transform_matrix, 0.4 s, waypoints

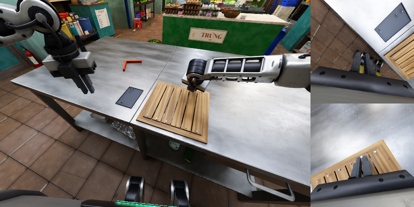R 571 -170 815, 52 -27 -81, -52 -85 -5, 6. L 390 270 931, 0 0 -100, 25 -97 0, 12. Base. Head 4 48. Camera 118 6 1183, 66 5 -75, 8 -100 0
right matrix: 0.680 -0.520 0.517 0.571 -0.446 -0.853 -0.271 -0.170 0.582 -0.047 -0.812 0.815; gripper: 0.006
left matrix: 0.967 0.254 -0.004 0.390 0.253 -0.967 -0.005 0.270 -0.005 0.003 -1.000 0.931; gripper: 0.012
base: 0.000 0.000 0.000
head: 0.077 0.844

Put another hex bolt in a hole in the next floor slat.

right matrix: 0.680 -0.520 0.517 0.569 -0.446 -0.853 -0.271 -0.170 0.582 -0.046 -0.812 0.807; gripper: 0.005
left matrix: 0.967 0.254 -0.004 0.390 0.254 -0.967 -0.005 0.269 -0.005 0.003 -1.000 0.931
head: 0.074 0.844
